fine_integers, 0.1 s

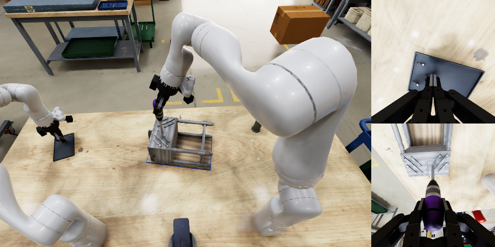R 412 61 326, 10 38 -92, -97 26 0, 33. L 502 586 34, 0 0 -100, -83 -55 0, 0. Camera -84 -5 821, 63 -4 -77, -7 -100 0
41180,6139,32573,-17091,22212,3471,3286,50169,58584,3448,-27664,14867,-58,0

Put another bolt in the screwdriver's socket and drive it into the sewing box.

41129,6145,32262,-17101,22212,3427,2185,49752,59048,3248,-27675,14871,-21,0
